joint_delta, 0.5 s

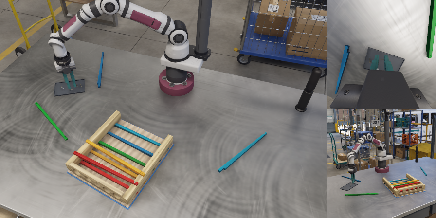R joints 63 54 74 -16 61 -125, 229 -443 813, 0 0 -100, 71 -70 0, 15. Camera 1027 354 1741, -63 -26 -73, -36 93 -2

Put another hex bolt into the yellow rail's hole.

R563521506509467298500
